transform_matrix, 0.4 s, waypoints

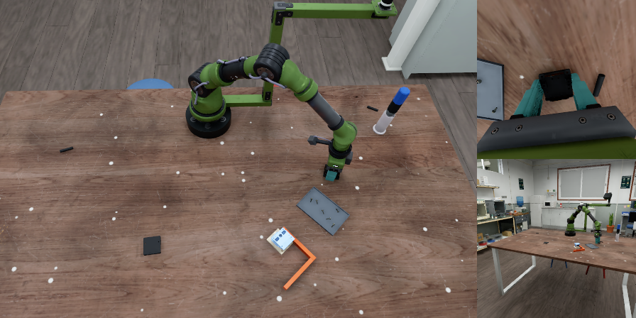R 239 426 16, 3 8 -100, -95 32 0, 51. Camera 773 56 1013, -51 4 -86, 4 100 2
matrix: -0.319 -0.948 0.026 0.239 -0.945 0.320 0.075 0.426 -0.079 0.000 -0.997 0.016; gripper: 0.051

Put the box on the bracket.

matrix: -0.353 -0.936 0.022 0.255 -0.932 0.353 0.079 0.413 -0.082 0.007 -0.997 0.041; gripper: 0.047
